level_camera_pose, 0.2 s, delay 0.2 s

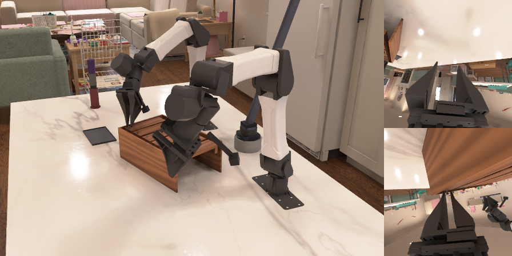R -217 556 1332, -9 60 -80, 98 -7 -16, 12. L -38 487 882, -56 80 19, -33 0 -95, 45. Camera 1443, 0 40 92, 100 0 0
R446639583491560420598493484012 L491622470444580519467500405045

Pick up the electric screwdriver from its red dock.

R444635586490560420598492482018
